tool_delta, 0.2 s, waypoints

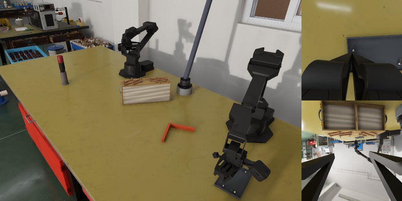R -108 442 1325, 32 32 -89, 94 2 35, 66. L 267 622 515, 0 100 1, 71 0 71, 0. Camera 664, 0 50 86, 100 -1 0

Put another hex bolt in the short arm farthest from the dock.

R500500500 L500500504500500499500
